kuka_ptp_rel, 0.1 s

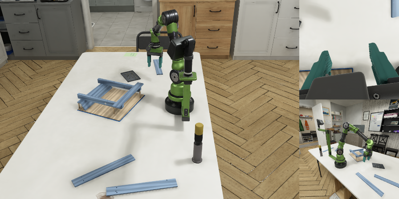R joints 43 12 -24 116 -9 69 14, 160 -294 135, 3 10 -99, -97 24 0, 65. Camera 27 1501 971, 8 -85 -52, -100 -8 -3

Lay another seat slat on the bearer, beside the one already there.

PTP_REL {A1 0.14, A2 1.06, A3 -1.31, A4 -0.88, A5 0.59, A6 -0.49, A7 4.78}
GRIP(61.9)
